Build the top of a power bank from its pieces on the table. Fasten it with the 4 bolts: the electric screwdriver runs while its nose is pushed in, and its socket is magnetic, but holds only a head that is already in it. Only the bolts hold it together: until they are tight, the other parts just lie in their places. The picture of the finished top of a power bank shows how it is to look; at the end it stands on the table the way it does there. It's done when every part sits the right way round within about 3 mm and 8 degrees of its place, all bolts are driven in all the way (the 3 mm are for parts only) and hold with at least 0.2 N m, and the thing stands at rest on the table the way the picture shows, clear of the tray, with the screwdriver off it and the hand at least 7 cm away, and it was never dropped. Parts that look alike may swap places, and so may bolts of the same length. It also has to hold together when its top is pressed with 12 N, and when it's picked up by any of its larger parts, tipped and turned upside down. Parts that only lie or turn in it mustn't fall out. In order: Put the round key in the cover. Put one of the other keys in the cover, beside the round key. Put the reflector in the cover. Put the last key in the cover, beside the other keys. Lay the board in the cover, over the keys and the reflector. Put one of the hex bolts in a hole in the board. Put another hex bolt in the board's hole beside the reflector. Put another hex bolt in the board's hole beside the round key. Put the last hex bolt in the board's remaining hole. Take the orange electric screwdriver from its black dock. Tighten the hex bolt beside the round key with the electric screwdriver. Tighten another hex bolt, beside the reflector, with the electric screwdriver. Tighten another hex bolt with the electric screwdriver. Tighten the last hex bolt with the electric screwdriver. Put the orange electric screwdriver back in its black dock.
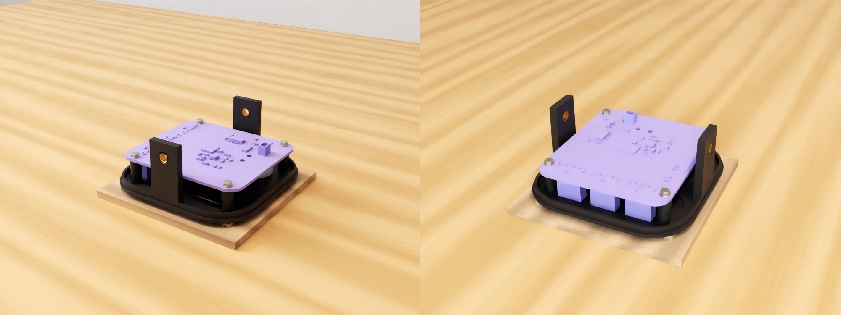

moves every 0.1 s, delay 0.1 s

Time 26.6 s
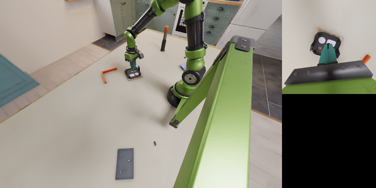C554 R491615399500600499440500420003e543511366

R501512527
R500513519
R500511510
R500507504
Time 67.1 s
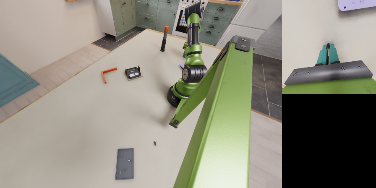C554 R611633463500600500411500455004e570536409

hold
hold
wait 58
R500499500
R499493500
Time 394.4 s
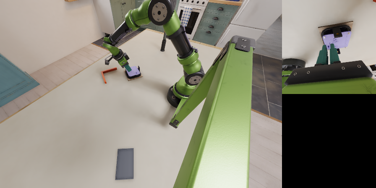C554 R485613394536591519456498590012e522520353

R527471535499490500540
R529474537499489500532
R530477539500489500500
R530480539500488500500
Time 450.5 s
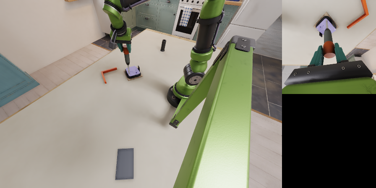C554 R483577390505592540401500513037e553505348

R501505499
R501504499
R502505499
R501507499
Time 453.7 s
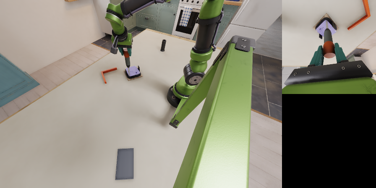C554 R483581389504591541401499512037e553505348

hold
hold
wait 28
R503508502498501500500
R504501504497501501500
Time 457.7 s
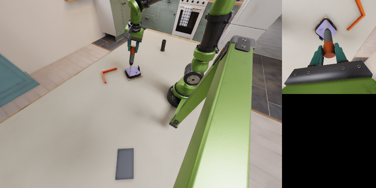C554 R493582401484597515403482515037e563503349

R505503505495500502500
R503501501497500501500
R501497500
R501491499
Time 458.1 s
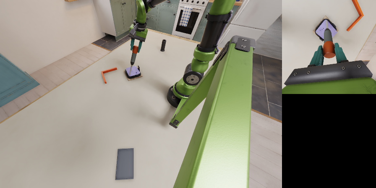C554 R496584404478597508404477517037e563503350

R503486504
R508483512
R515483521501500500500
R521483529502501499500
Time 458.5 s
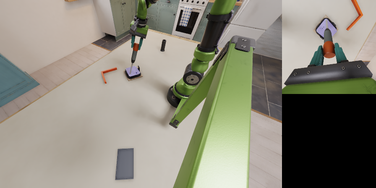C554 R498578407479598507404478517037e564503350

R524484533502501498500
R523485534503500498500
R523486533504500497500
R523487532504501496500
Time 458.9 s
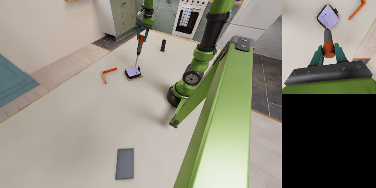C554 R507572420481598511403480516037e563503352

R523488532504501497500
R524488531504501497500
R524488530504501496500
R523489531504500496500
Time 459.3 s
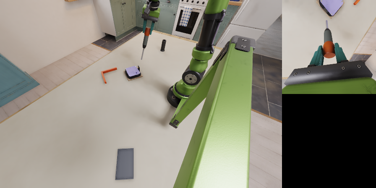C554 R516567433487598516403484516037e561504356

R523491531504500497500
R524492532504501497500
R524492532504501497500
R523492532504501497500
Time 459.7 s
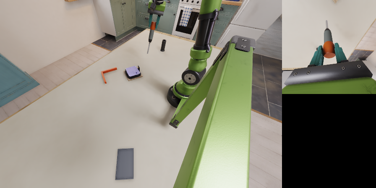C554 R527564447492597522402488516037e557505361

R523492533504501496500
R523492533504501496500
R524493532505501497500
R525493532505501497500
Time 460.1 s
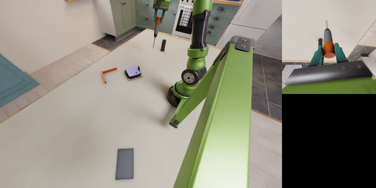C554 R536561461498596527402493517037e554508369

R524493532504501496500
R523494531504501496500
R523496531504501497500
R523497532504501497500
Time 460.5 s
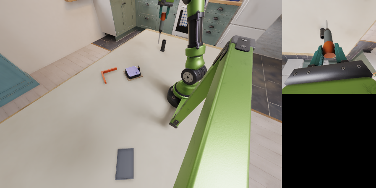C554 R548558477503594534402497518037e553514382

R522498531504501497500
R520499529503501498500
R518500524502501499500
R514502519501500499500
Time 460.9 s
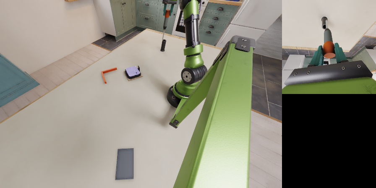C554 R556558488507592537402499520037e554520390

R510502514501500499500
R506503509
R503503505
hold
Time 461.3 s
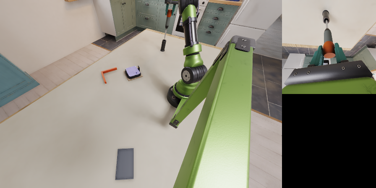C554 R560559495508592538402500520037e556525397

hold
hold
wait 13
R500502500
R500507501
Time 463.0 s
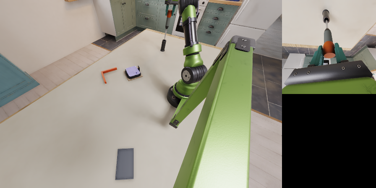C554 R561560495508592538402500520037e556525397

R500514501
R501521500
R501526499
R500530499
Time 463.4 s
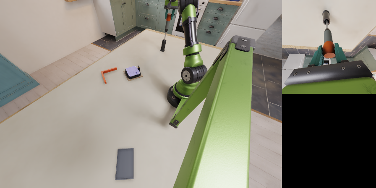C554 R561567496508592539402500520037e555524396

R499530499
R500529500
R500524500
R500520500
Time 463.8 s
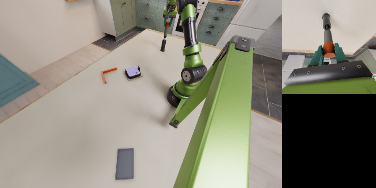C554 R561581496508592539402500520037e554524396

R500514500
R500509500
R499505500
R499503500
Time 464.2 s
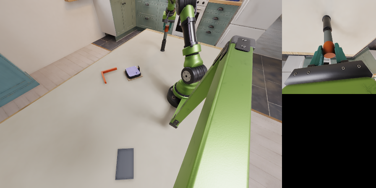C554 R561586496508592538402500520037e553525396

R500501500
hold
hold
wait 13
R500500500501500500523
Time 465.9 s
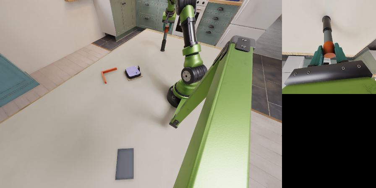C554 R561587496508592538402500520037e553525396

hold
hold
hold
hold
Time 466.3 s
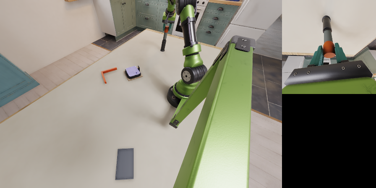C554 R561587496508592539402500520052e553525396

hold
hold
R500497500
R500492500
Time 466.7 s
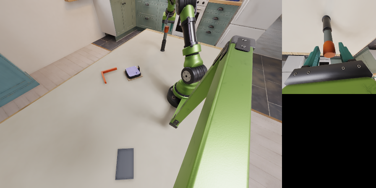C554 R561587496508592539402500520060e553524396

R500485501
R500480501
R500476500
R500475499
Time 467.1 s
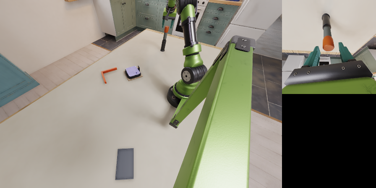C554 R561580496508592539402500520060e554524396

R500478500
R500483501
R500489500
R501493500
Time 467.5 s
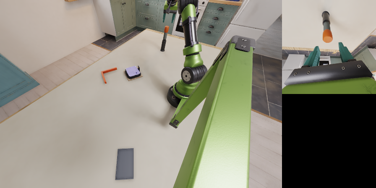C554 R561571496508592539402500520060e555524396

hold
hold
hold
hold
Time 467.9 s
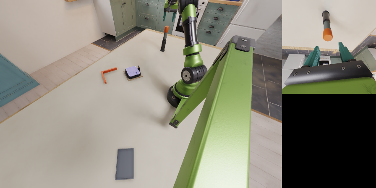C554 R561570496508592539402500520060e555524396

hold
hold
hold
hold
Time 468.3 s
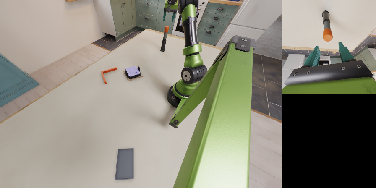C554 R561570496508592539402500520060e555524396

hold
hold
hold
hold
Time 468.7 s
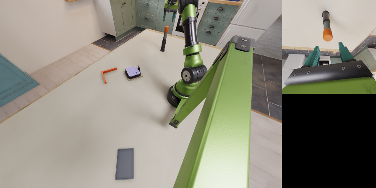C554 R561570496508592539402500520060e555524396

done
